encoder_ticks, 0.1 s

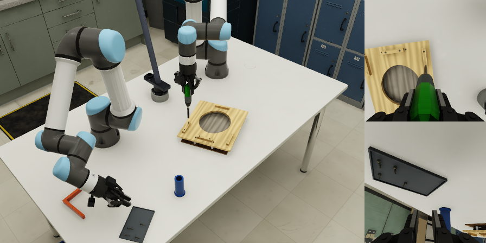R joints -60 11 125 119 48 55, 510 -614 97, 46 52 -72, -82 56 -13, 20. L joints 49 10 91 102 90 -27, 330 -91 266, 1 -2 -100, -97 -25 0, 30. Camera 1286 -1002 1202, -56 51 -65, 69 72 -3
1364,2170,3474,3400,2598,2669,20,2601,2165,3083,3206,3070,1745,30

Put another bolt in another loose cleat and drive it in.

1334,2209,3463,3419,2543,2724,20,2602,2165,3082,3204,3072,1745,18
